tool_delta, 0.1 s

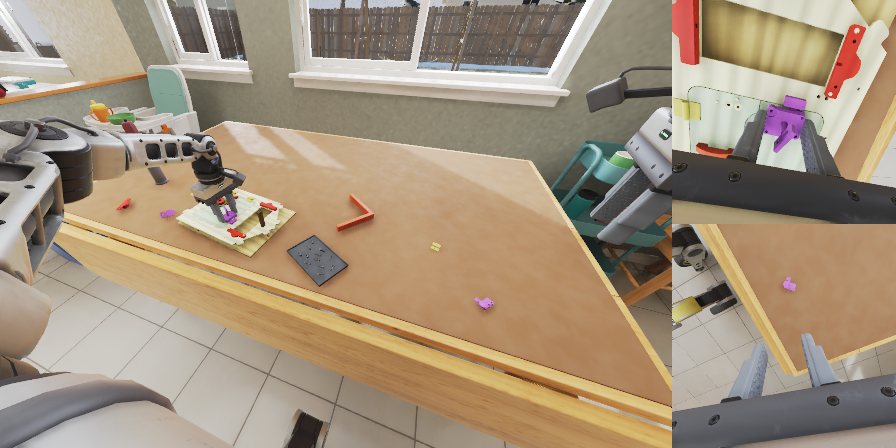R 352 190 215, 0 100 0, 53 0 85, 39. L -329 431 526, 0 100 0, -45 0 -89, 39. Base. Head 20 42. Camera 472, 0 67 74, 100 0 0

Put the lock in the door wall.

R501500500 L501501502500500500490 B500500500
